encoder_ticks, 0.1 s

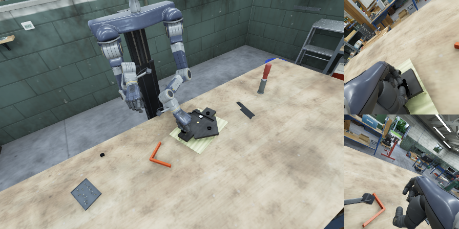R joints 19 9 -24 134 -17 -90 26, 443 -230 277, 32 0 -95, 86 -42 29, 20, tips 17 22 106, 17 71 108, 6 43 74, -10 40 66, -22 39 59. L joints -21 33 -32 66 -20 -80 72, 530 -47 71, 5 1 -100, -95 -32 -5, 0, tips 18 -36 106, 19 -55 108, 7 -45 64, -10 -42 57, -22 -41 52. Torso joints 631. Base. Camera 1101 -364 829, -67 30 -68, 51 85 -12
2261,2146,1771,3571,1859,1019,2346,20,17,22,106,17,71,108,6,43,74,-10,40,66,-22,39,59,1805,2424,1678,2799,1820,1133,2863,0,18,-36,106,19,-55,108,7,-45,64,-10,-42,57,-22,-41,52,631,0,0,2048

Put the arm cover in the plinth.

2261,2146,1771,3571,1859,1019,2346,20,17,22,106,17,71,108,6,43,74,-10,40,66,-21,39,59,1806,2422,1678,2801,1819,1134,2863,0,18,-38,105,20,-51,105,7,-45,64,-10,-42,57,-21,-41,52,631,0,0,2048
